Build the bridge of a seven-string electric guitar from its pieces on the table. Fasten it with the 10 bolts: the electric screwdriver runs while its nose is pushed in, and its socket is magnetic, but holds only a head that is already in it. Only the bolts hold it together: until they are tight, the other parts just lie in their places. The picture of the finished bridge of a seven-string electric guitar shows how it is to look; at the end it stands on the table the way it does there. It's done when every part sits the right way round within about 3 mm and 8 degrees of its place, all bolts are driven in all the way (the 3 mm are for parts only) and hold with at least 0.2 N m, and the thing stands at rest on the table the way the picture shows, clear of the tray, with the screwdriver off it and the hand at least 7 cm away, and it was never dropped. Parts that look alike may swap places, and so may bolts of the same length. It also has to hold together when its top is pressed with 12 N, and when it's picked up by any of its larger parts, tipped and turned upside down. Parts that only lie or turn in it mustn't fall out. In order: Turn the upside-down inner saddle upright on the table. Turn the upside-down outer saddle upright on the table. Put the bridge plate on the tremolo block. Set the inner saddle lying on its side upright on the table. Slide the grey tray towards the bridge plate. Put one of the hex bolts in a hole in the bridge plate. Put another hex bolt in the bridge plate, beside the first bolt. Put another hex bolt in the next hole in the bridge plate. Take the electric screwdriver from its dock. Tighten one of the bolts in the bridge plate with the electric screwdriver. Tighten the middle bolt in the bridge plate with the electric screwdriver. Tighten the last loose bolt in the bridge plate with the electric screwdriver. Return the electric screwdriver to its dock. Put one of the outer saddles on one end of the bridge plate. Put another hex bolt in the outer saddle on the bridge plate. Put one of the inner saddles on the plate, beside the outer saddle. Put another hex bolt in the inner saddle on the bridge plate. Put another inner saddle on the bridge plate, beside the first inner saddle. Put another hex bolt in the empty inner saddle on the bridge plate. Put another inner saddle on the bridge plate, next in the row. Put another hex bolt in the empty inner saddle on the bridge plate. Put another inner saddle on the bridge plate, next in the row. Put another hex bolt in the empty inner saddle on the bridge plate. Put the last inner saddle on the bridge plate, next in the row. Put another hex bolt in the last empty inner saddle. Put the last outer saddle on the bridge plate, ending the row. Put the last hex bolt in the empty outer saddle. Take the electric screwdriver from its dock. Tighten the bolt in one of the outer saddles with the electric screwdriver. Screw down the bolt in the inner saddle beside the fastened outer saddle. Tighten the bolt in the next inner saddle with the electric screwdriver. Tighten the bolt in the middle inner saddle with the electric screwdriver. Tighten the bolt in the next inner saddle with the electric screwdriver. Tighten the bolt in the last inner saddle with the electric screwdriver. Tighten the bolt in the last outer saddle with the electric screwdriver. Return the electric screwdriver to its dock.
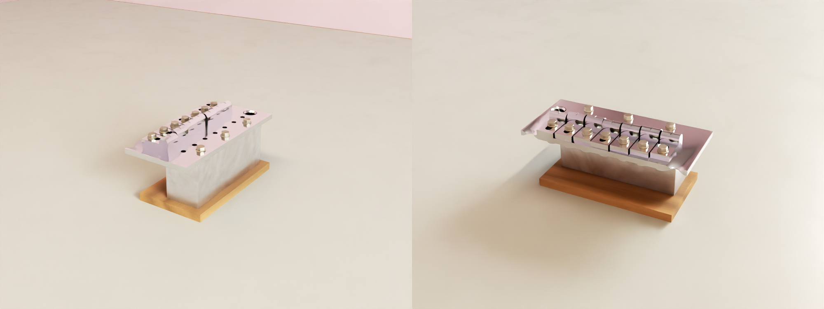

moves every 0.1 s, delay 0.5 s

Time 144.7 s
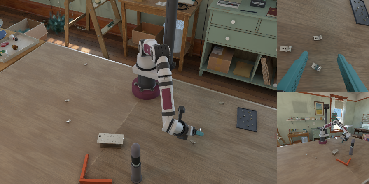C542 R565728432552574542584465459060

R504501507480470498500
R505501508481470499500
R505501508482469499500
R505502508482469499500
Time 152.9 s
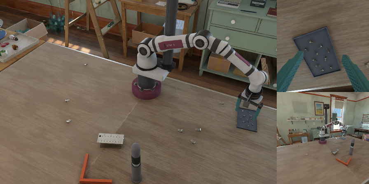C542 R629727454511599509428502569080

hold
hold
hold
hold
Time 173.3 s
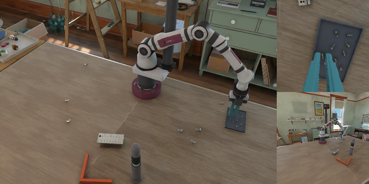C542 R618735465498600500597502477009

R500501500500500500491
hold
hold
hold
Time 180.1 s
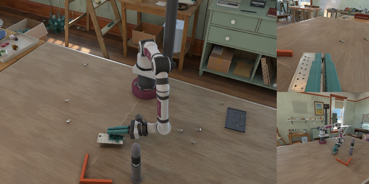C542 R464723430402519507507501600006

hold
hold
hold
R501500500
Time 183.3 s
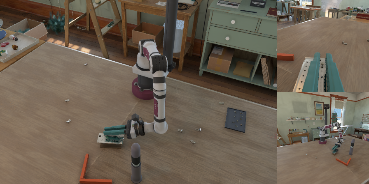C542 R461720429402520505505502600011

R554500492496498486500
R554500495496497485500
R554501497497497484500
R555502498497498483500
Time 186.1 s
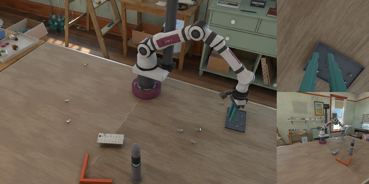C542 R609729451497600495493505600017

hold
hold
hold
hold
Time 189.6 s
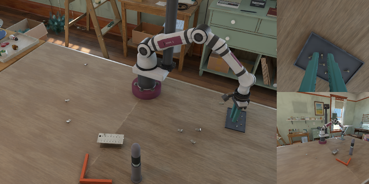C542 R614735455501600498491503600017

R500502500500500500490
hold
hold
hold
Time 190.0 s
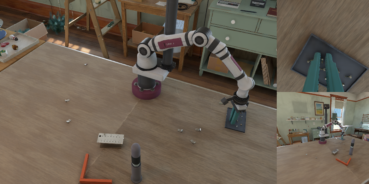C542 R614740455500600498489502599010

hold
hold
hold
hold
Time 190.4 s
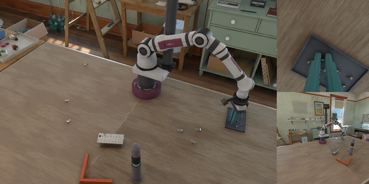C542 R614741455501600498489502599006

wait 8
R499499500
R499492500
R496482497
R485473492499501502500
R472471485498502504500
R461476478497503508500
R452483474496503512500
R447488475495503515500
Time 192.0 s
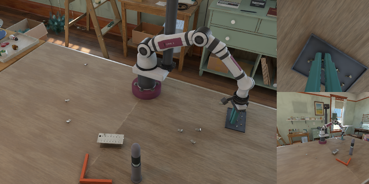C542 R614739455501600498489502599006

R445490477496503516500
R444492479496503517500
R443493481496503517500
R443494482497503518500
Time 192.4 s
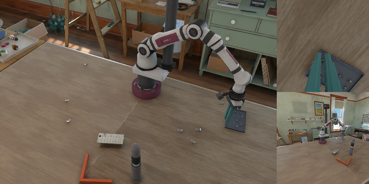C542 R601727447494600495492505600006

R443494483497503519500
R441495485497503520500
R439495487498503520500
R440494489499503520500
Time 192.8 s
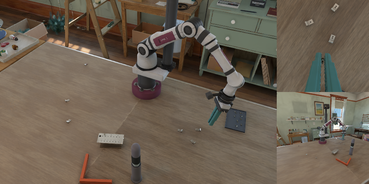C542 R577723438472596490495509599006

R441493491499503521500
R440492493499503521500
R440493495500503521500
R440496498501503522500
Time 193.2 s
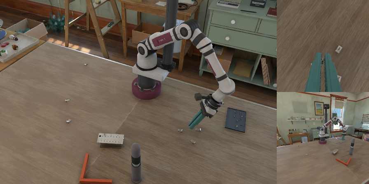C542 R553720432448585489497511599006

R441499500502503522500
R442500502503503521500
R444502503503503520500
R446503504504503519500
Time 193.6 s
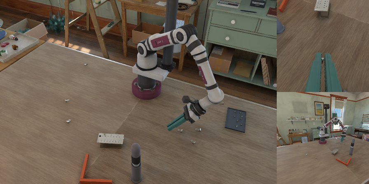C542 R528717428426567491498511599006

R450505505504503516500
R459508506503503512500
R471510505503502509500
R483512503502501505500
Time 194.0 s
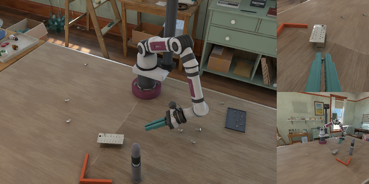C542 R503716429409542498501507600006

R491511502501501502500
hold
hold
R500500500
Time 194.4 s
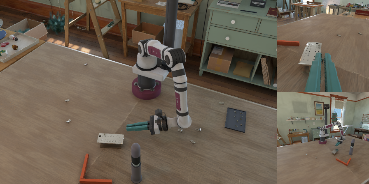C542 R486718431403524504505502600006

hold
hold
hold
hold
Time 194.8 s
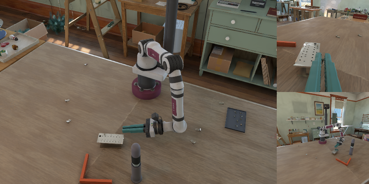C542 R481722432402519506506500600006

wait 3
R499500500
R494500499
R487500497
R480500496
R476501495
R477502495
R481503496
R487503497
R492503498
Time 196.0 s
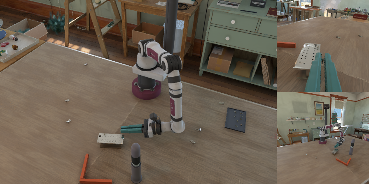C542 R478722431402519507507500600006

hold
hold
hold
hold
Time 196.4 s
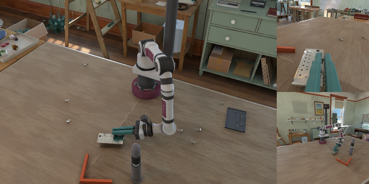C542 R468723429402519507507501600006

R500500500
R500502500
R500505500
R500504500
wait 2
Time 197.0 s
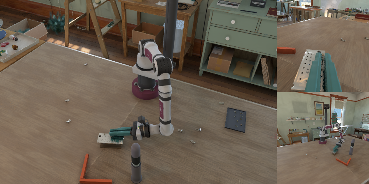C542 R466724429402519506506500600006

hold
hold
hold
hold
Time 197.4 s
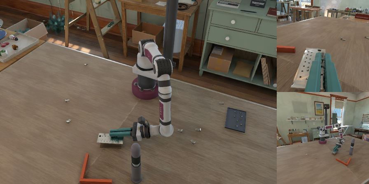C542 R466725429402519506506501600006

hold
hold
hold
hold
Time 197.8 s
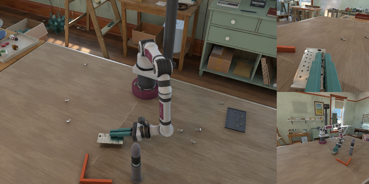C542 R466725429402519506506501600006

R500500500500500500514
R500500500500500500505
hold
hold
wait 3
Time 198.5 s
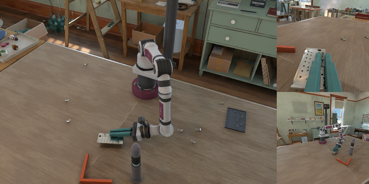C542 R466725429402519506506501600007

R501495501
R502488501
R510480498501499499500
R519474494501497497506
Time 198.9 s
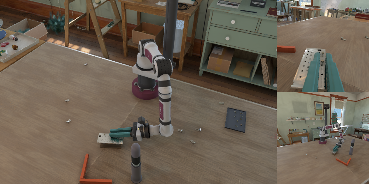C542 R466725429402519506506501600011

R532478491503495494500
R545486489506494491500
R552493489507493488500
R552496491508492487500
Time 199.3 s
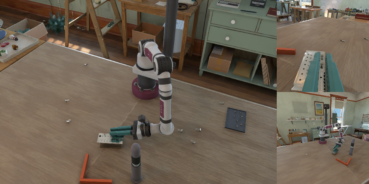C542 R467722429402519506506500600011

R554499492509492487500
R557502493509491486500
R557502495509490485500
R557501496510490485500
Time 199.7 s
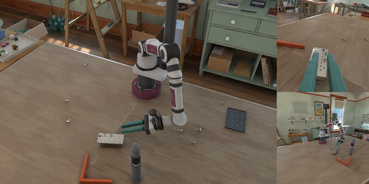C542 R483713424405530499497494600017

R557502498510489485500
R557504500510488485500
R557504502510487486500
R557503504510487486500
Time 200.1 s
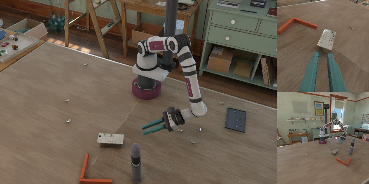C542 R506713421413549492482484597017

R558504506510486485500
R559505507510486486500
R558506510510485486500
R556507512510485486500
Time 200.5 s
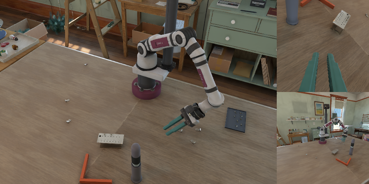C542 R530714420427567486462476589017

R555507515510484487500
R554507519509484487500
R554507522509484487500
R555507523509484487500
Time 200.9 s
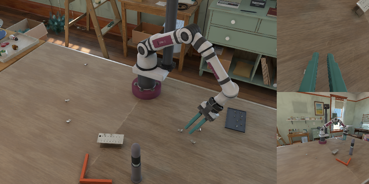C542 R552715422442580484442474577017

R555508524508483487500
R554508525508483488500
R552510528508484488500
R549512531508484488500
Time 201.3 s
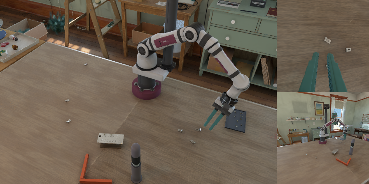C542 R576718428462591485422477558017

R546513532507484489500
R544514531506485490500
R537515526505487492500
R528516519504490494500
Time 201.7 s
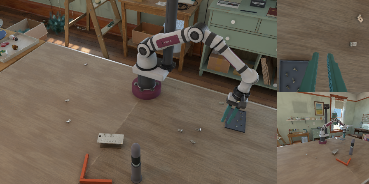C542 R602722439483598490406487531017

R518515512503494496500
R511513506502497498500
R506509503
R502504501
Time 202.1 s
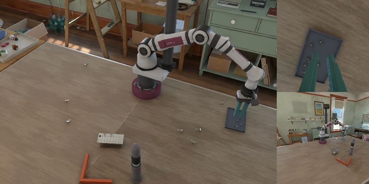C542 R622728452498600496400498508017

hold
hold
hold
hold
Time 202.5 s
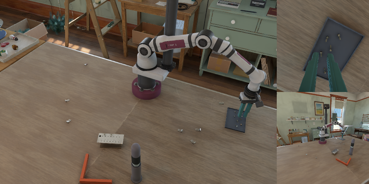C542 R629734457502600500400502500017

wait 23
R500500500500500500493
R500502500
R501504500500501500500
R501507500500502500500
R501510499500502500500
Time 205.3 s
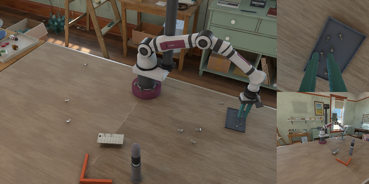C542 R629734457502600500400502500017

R501511499500502500500
R500510500
R500507500
R500505500
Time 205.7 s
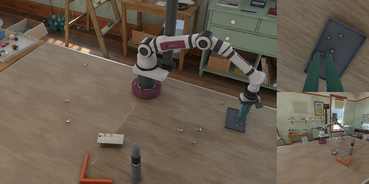C542 R630735457502600500400502500010

hold
R500502500500500500490
hold
hold
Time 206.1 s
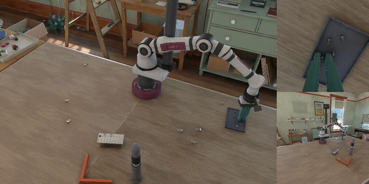C542 R630740457502600500400502503010

hold
hold
hold
hold
hold
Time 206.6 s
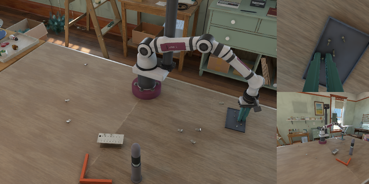C542 R630741456502600500400502503010

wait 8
R500498500
R500491500
R496483496499502501500
R487476490499505502500
R475475484498508504500
R462479479496512508500
R454484476495515511500
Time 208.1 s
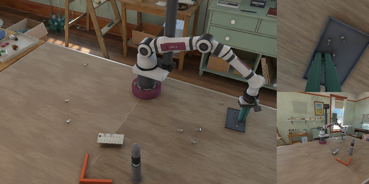C542 R630740456502600500400502503006

R449487476494517513500
R447489478493518513500
R446490477493519514500
R446491478492519515500
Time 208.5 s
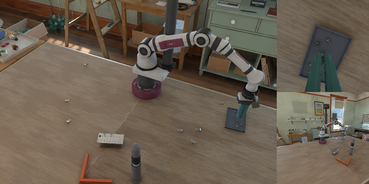C542 R624731453500600498400500510006

R445492481491518515500
R445493484491517515500
R444495484491518515500
R443496485490518516500
